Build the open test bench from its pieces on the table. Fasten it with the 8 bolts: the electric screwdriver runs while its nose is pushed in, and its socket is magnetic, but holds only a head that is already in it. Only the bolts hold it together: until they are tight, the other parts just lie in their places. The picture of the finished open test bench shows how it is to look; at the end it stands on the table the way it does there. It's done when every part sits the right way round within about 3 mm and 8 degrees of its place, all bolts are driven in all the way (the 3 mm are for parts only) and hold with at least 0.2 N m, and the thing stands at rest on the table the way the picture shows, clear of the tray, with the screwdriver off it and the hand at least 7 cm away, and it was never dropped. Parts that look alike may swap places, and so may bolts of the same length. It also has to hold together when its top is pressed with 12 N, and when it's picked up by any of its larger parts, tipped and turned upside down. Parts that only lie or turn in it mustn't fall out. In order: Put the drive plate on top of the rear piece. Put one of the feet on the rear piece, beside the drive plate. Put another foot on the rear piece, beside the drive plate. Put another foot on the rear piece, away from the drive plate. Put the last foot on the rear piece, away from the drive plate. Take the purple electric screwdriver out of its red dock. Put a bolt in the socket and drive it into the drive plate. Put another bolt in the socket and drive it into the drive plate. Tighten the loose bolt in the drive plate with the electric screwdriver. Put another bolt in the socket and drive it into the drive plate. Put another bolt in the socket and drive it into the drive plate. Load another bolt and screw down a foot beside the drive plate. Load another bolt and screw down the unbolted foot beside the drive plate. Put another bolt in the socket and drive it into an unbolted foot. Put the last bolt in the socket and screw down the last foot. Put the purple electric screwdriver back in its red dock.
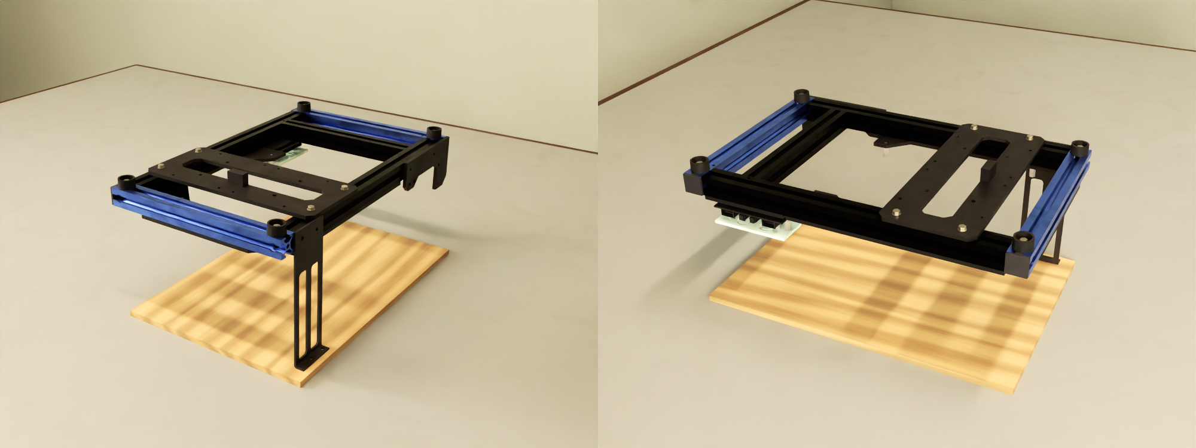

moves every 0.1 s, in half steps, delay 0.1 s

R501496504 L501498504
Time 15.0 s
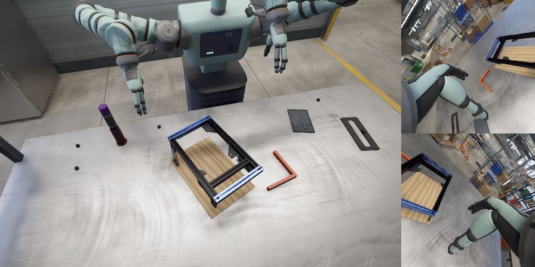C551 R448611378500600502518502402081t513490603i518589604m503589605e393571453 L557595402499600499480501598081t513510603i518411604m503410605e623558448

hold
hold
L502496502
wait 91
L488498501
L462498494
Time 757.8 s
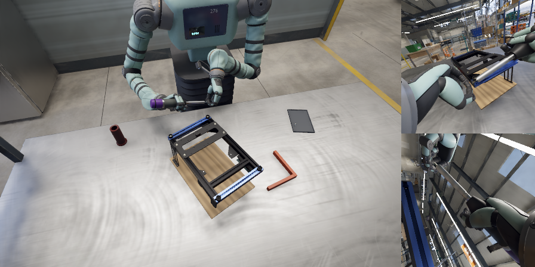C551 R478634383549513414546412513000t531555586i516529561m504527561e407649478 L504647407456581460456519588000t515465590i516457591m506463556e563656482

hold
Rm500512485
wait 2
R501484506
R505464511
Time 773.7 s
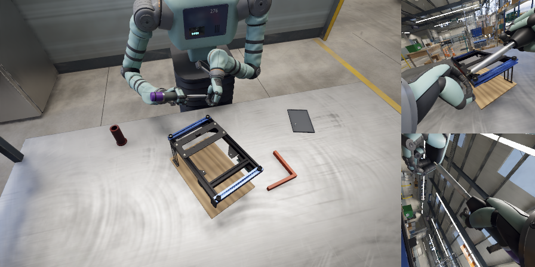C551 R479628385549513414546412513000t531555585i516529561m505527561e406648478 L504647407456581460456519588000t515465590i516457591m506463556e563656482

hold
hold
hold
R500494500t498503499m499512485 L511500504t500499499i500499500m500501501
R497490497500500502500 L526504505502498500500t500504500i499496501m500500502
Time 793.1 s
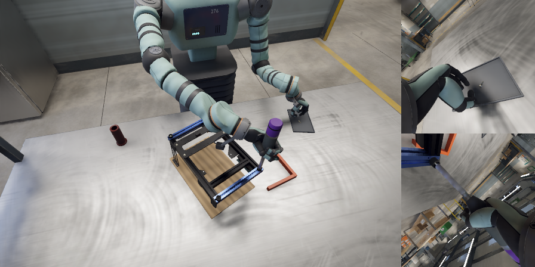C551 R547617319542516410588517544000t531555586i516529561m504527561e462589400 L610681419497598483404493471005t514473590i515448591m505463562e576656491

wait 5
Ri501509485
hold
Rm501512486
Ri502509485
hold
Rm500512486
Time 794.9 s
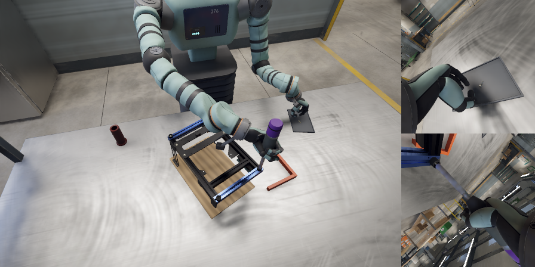C551 R547617319542516410588517544000t531555586i516529561m505527561e462589400 L610681419497598483404493471005t514473590i515448591m505463562e576656491

Rt498503498m499512486
hold
R497498505
R497500505
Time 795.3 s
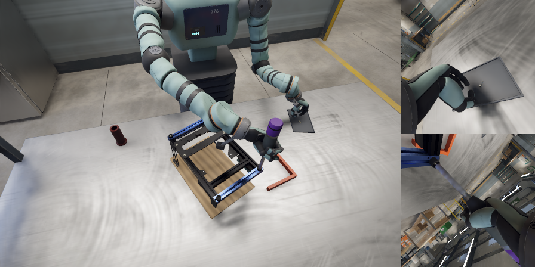C551 R547617320541516410588517544000t530555585i516529561m504527561e461589400 L610681419497598483404493471005t514473590i515448591m505463562e576656491

hold
R497498505m500512486
hold
R497498505
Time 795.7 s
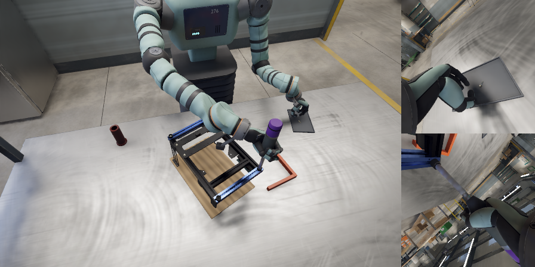C551 R547618320541516410588517544000t530555585i516529561m504527561e461590400 L610681419497598483404493471005t514473590i515448591m505463562e576656491

hold
hold
hold
Rt498502499
hold
hold
Rm501512486
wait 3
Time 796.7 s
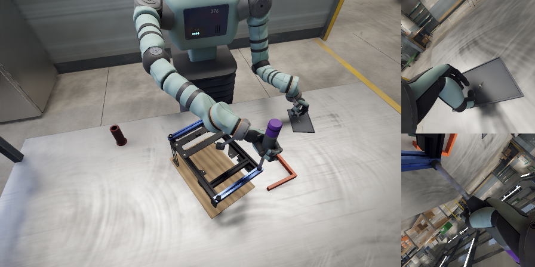C551 R547618320541516410588517544000t530555585i516529561m505527561e462590400 L610681419497598483404493471005t514473590i515448591m505463562e576656491

Ri502509486m500512486
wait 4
R498498502
R498500502
R498502502
R498504502
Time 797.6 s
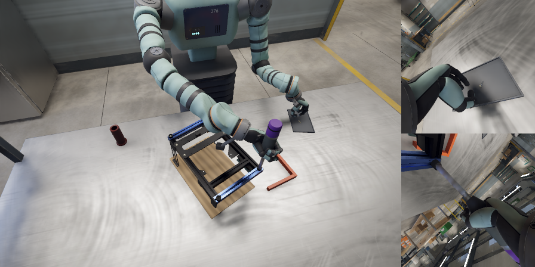C551 R547618320541517411588517544000t530555585i516529561m505527561e462590400 L610681419497598483404493471005t514473590i515448591m505463562e576656491

R498504502m499512486
hold
R498502502
R498502502m500512486
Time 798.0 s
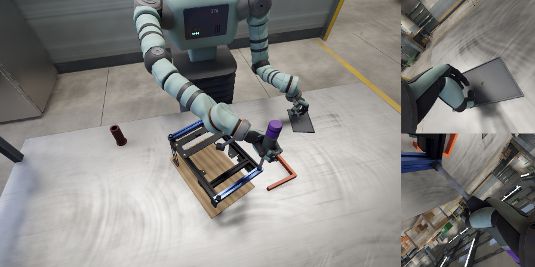C551 R547619320541517411588517544000t530555585i516529561m504527561e463590401 L610681419497598483404493471005t514473590i515448591m505463562e576656491

hold
hold
hold
hold
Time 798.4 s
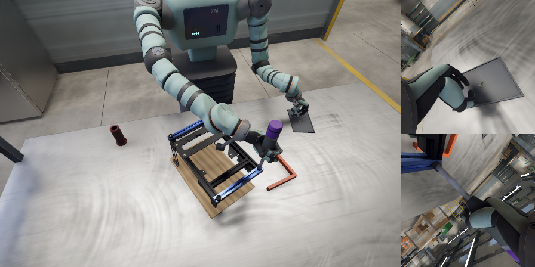C551 R547619320541517411588517544000t530555585i516529561m504527561e463591401 L610681419497598483404493471005t514473590i515448591m505463562e576656491

Rm501512486
hold
hold
hold
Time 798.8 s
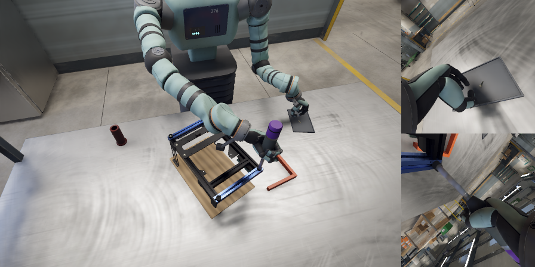C551 R547619320541517411588517544000t530555585i516529561m505527561e463591401 L610681419497598483404493471005t514473590i515448591m505463562e576656491

Rt498503499
hold
R497502503
Rm500512486
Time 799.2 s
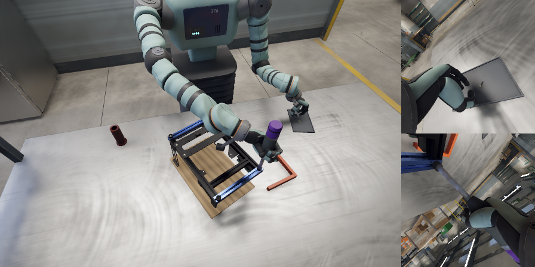C551 R547619320541517411588517544000t531555586i516529561m505527561e463591401 L610681419497598483404493471005t514473590i515448591m505463562e576656491

Rt498503498
hold
hold
hold
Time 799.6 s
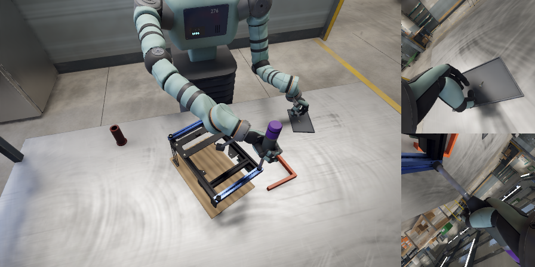C551 R547619320541517411588517544000t531555585i516529561m505527561e463591401 L610681419497598483404493471005t514473590i515448591m505463562e576656491

hold
hold
hold
hold
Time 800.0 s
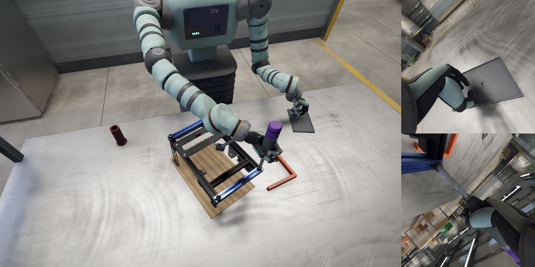C551 R547619320541517411588517544000t530555585i516529561m505527561e463591401 L610681419497598483404493471005t514473590i515448591m505463562e576656491

hold
R498502502
hold
hold
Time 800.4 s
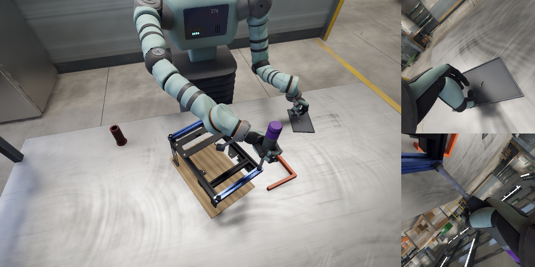C551 R547620319541517411588517544000t530555585i516529561m505527561e463591401 L610681419497598483404493471005t514473590i515448591m505463562e576656491

hold
hold
hold
hold
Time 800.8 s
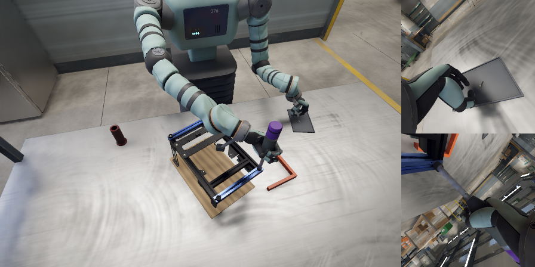C551 R547620319541517411588517544000t530555585i516529561m505527561e463591401 L610681419497598483404493471005t514473590i515448591m505463562e576656491

hold
R497502503
hold
Ri502509485
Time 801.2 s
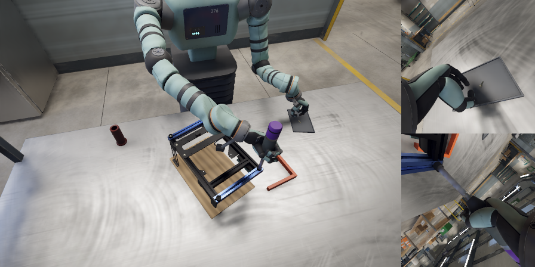C551 R547620320542517411588517545000t530555585i516529561m505528561e463591401 L610681419497598483404493471005t514473590i515448591m505463562e576656491

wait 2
Rm499512486
R498502502
hold
R497502503
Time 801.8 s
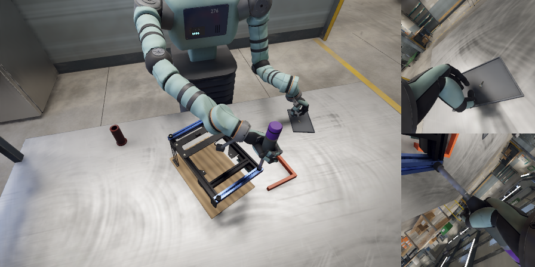C551 R547620319541517411588517544000t530555585i516529561m504528561e464591401 L610681419497598483404493471005t514473590i515448591m505463562e576656491

R497502503i503509484m500511485
hold
R498504502m501511485
hold
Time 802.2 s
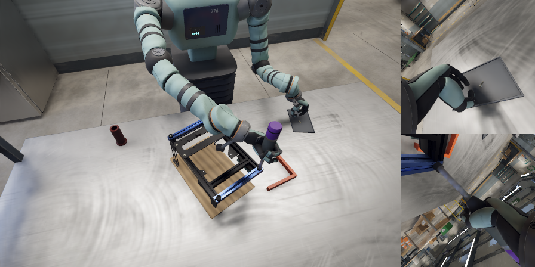C551 R547620320541517411588517544000t531555585i517529561m504528561e463591401 L610681419497598483404493471005t514473590i515448591m505463562e576656491

R497502503
Rt498504498i502509485
hold
R498504502
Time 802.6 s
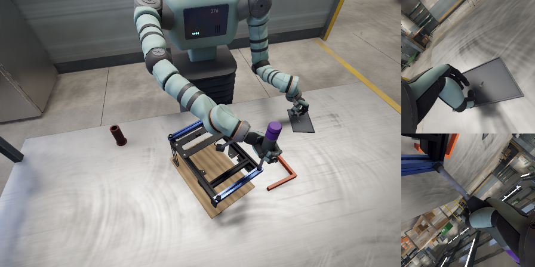C551 R547620320541517411588517544000t531555585i517529561m505527561e464591401 L610681419497598483404493471005t514473590i515448591m505463562e576656491

hold
hold
hold
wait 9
R497498503
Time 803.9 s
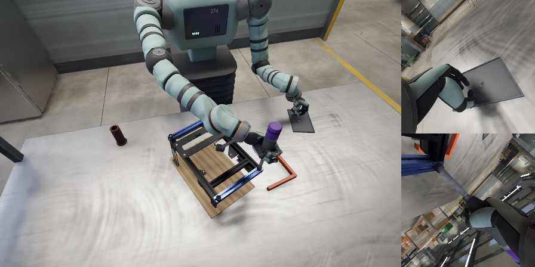C551 R547620320541517411588517544000t531555585i517529561m505527561e464591401 L610681419497598483404493471005t514473590i515448591m505463562e576656491

R497482505
R495468505
R497474505
R497484505
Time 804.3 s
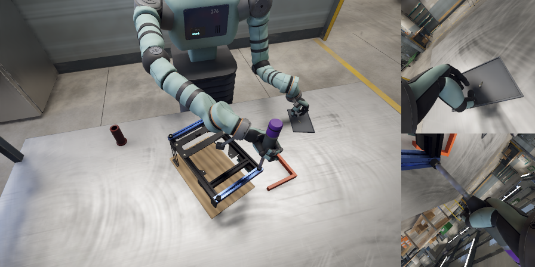C551 R547617319541517410588517544000t531555585i517529561m505527561e462589400 L610681419497598483404493471005t514473590i515448591m505463562e576656491

hold
hold
Ri501509485
hold
hold
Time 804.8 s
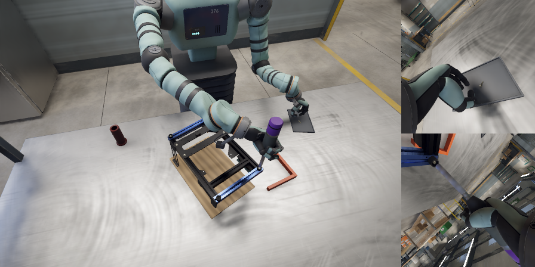C551 R547616320541516410588517544000t531555585i516529561m505528561e461589400 L610681419497598483404493471005t514473590i515448591m505463562e576656491

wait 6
Rt498503499m499512485
Ri502509484
hold
hold
hold
Rm500512485
Rt498503498
hold
hold
Rm501512485
hold
hold
hold
hold
Rt498504498
hold
hold
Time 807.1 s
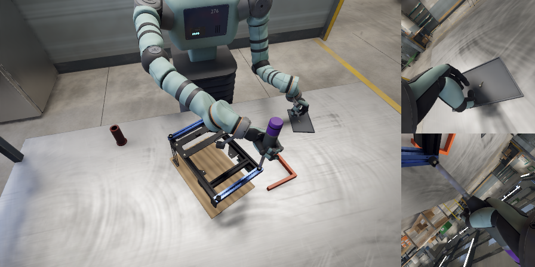C551 R547616320541516410588517544000t531555586i517529561m505527561e461589400 L610681419497598483404493471005t514473590i515448591m505463562e576656491

hold
Rm500512485
Ri503509485
hold
hold
Ri502509485m499512485
hold
hold
hold
Rt498503497
hold
hold
hold
Rt498503499
Rm500512485
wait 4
Rt498503499i501509485
Rm501512485
hold
hold
Rt497503498
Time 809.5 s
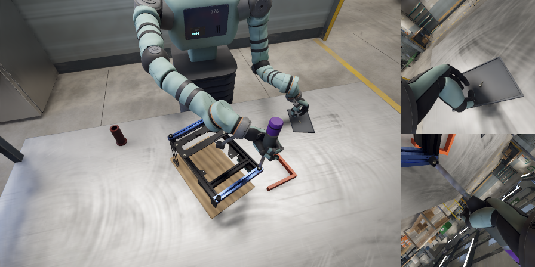C551 R547616320541516410588517544000t530555585i516529561m505528561e461589400 L610681419497598483404493471005t514473590i515448591m505463562e576656491

hold
Ri502509485
Rm500512485
Rt498503499
hold
hold
Rm499512485
hold
hold
hold
hold
hold
hold
hold
Rt498504498m501512485
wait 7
Rm500512485
hold
hold
Rt498504497m499512485
hold
hold
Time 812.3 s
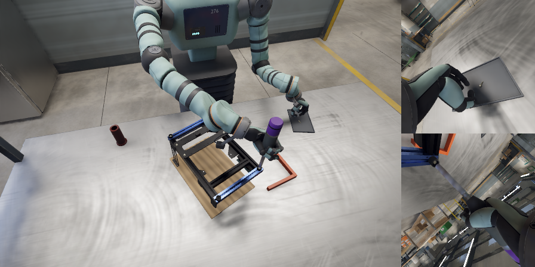C551 R547616320541516410588517544000t530555586i516529561m505527561e461589400 L610681419497598483404493471005t514473590i515448591m505463562e576656491

hold
Rt499503498 L498496500500504500500
L500496498500514500500
L502496498500528500500
Rm500512485 L503496497500544498500
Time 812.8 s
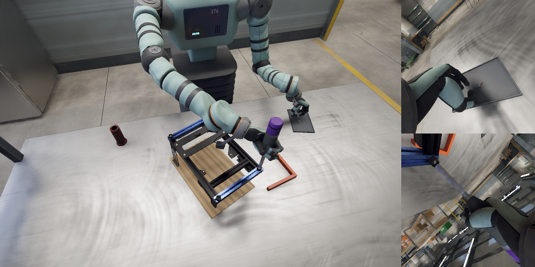C551 R547616320541516410588517544000t531555585i516529561m504527561e461589400 L610681419497599483403493476005t514473590i515448591m505463562e578656492

L505498497500554498500e579476544
L505498495500560500500
Rt498503499m501512485 L505498495500562500500
L505496495498562498500e582452537
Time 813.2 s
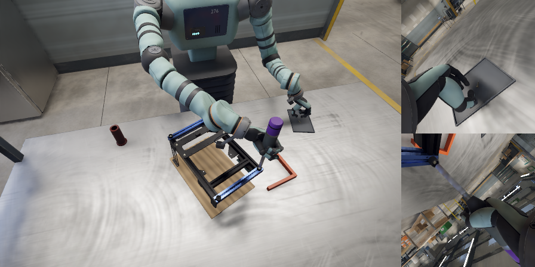C551 R547616320541516410588517544000t531555585i516529561m504527561e461589400 L611681418492599486401494514005t514473590i515448591m505463562e593651500

L505494493498562498500
L503494493498562500500
L503494493498562500500
L503496495498562500500
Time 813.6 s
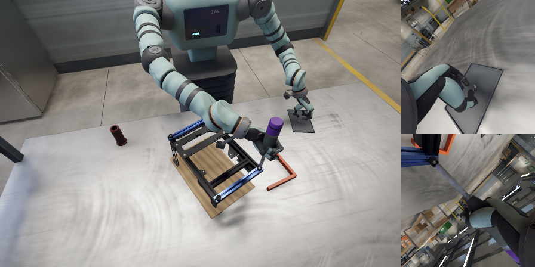C551 R547616320541516410588517544000t531555585i516529561m505527561e461589400 L613681416488599490418496557005t514473590i515448591m505463562e609640508

L505496495498562500500
L505496493496562501500
Rm499512485 L505496493496562501500
L503496493498562500500
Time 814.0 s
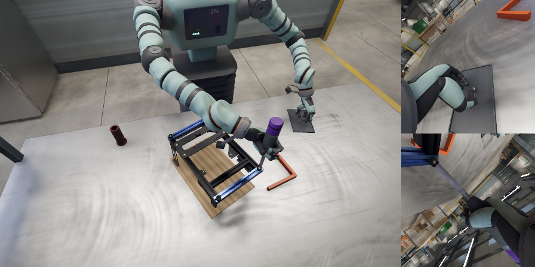C551 R547616320541516410588517544000t531555585i516529561m505527561e461589400 L614681415485599496453497588005t514473590i515448591m505463562e620629510

L503494493498562500500
L505494493496562501500
L505494493496562501500
L505494493496562501500
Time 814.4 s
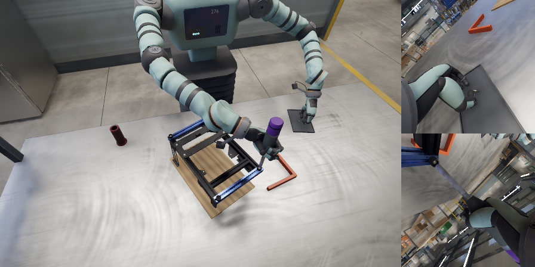C551 R547616320541516410588517544000t531555585i516529561m504527561e461589400 L616681414485599502499498600005t514473590i515448591m505463562e628618506

L503494493498562502500
L503494493498562502500
L501496494498560500500
Rm500512485 L501496494498556500500
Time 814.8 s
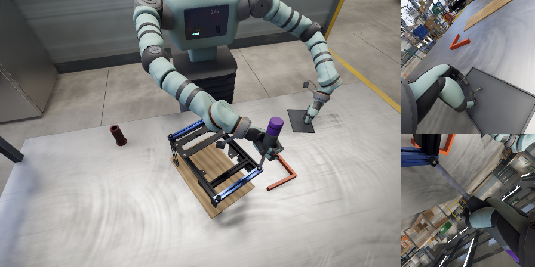C551 R547616320541516410588517544000t531555585i516529561m504527561e461589400 L617681412486599507544500590005t514473590i515448591m505463562e628617497

L501496496498546500500
L502494498498530500500
L500494500500516500500
Rm501512485
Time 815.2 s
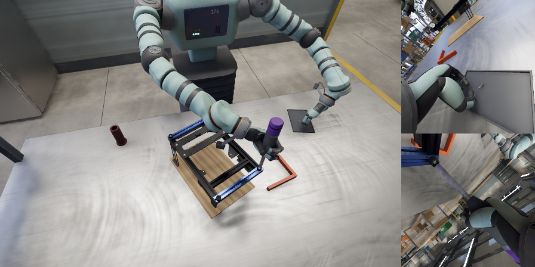C551 R547616320541516410588517544000t531555585i516529561m504527561e461589400 L618681410488599510572502569005t514473590i515448591m505463562e626619489

L496496501500502500500
Rt497503498 L496496501
hold
L498496502
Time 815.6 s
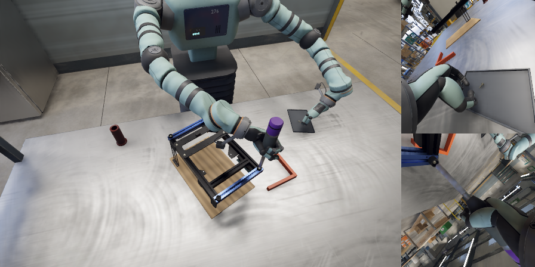C551 R547616320541516410588517544000t530555585i516529561m505527561e461589400 L618681410488599510574502567005t514473590i515448591m505463562e626619488

hold
Rt498503499
Rm500512485
hold
hold
Rm499512485
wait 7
Ri503509485
hold
Rm501512485
Ri502509485
Rt498504498
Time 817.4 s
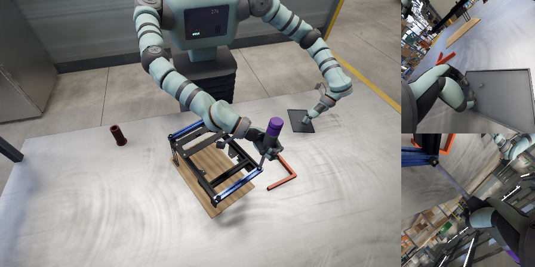C551 R547616320541516410588517544000t531555586i517529561m505527561e461589400 L618681410488599510574502567005t514473590i515448591m505463562e626619488

hold
hold
hold
hold
Rm499512485
hold
hold
Rt498504497
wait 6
Rt498503499
hold
Ri501509485
Rm500512485
hold
hold
Ri502509485
hold
Rm501512486
hold
hold
hold
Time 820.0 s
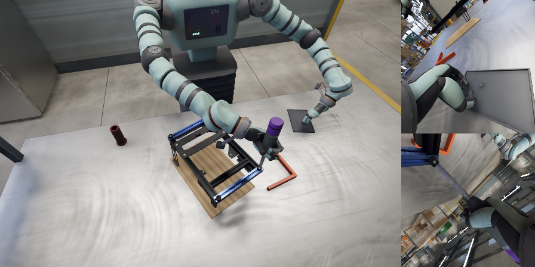C551 R547616320541516410588517544000t531555586i516529561m505528561e461589400 L618681410488599510574502567005t514473590i515448591m505463562e626619488

Rm500512485
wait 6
Rm499512485
hold
hold
Rt497503498
hold
hold
hold
hold
hold
Rm501512485 L497498503
L495500505
L494500508
